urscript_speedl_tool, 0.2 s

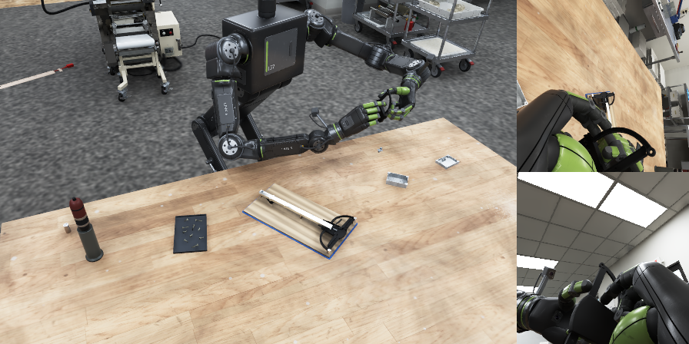R 401 675 1191, 91 0 41, 21 -86 -46, 33, tips 15 13 124, 15 80 125, 6 44 74, -10 40 66, -21 39 60. L 421 647 1179, -93 0 -37, -33 -50 80, 48, tips 15 -15 125, 24 -77 125, 6 -78 125, -10 -42 57, -22 -41 52. Base. Camera 907, 0 62 79, 100 -1 0

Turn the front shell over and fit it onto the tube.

speedl(in_tool([0.000, 0.000, 0.000, 0.00, 0.00, 0.00]), a=5) # right
rq_move(188) # right
set_thumb([0.000, 0.029, 0.000]) # right
set_index([0.000, -0.021, 0.000]) # right
set_middle([0.000, 0.000, 0.000]) # right
set_ring([0.000, 0.000, 0.000]) # right
set_little([0.000, 0.000, 0.000]) # right
speedl(in_tool([0.000, 0.000, 0.000, 0.00, 0.00, 0.00]), a=5) # left
rq_move(168) # left
set_thumb([0.000, 0.000, 0.000]) # left
set_index([0.000, 0.000, 0.000]) # left
set_middle([0.000, 0.000, 0.000]) # left
set_ring([0.000, 0.000, 0.000]) # left
set_little([0.000, 0.000, 0.000]) # left
set_base([0.000, 0.000, 0.00])
